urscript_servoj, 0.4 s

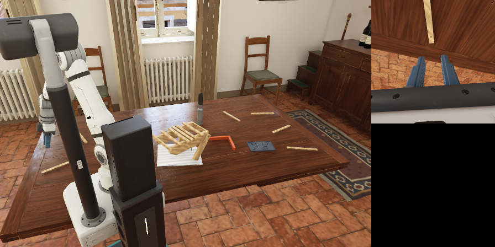R joints -20 17 123 26 38 87, 449 209 164, -2 28 -96, -100 -6 0, 26. Torso joints 455. Base. Camera -782 227 874, 70 -50 -50, -58 -82 0
servoj([-0.3554, 0.2944, 2.1473, 0.4533, 0.6687, 1.5119])
rq_move(195)
set_torso([0.455])
set_base([0.000, 0.000, 0.0000])

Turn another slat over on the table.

servoj([-0.1709, 0.3770, 2.2250, 0.8592, 0.6733, 0.9600])
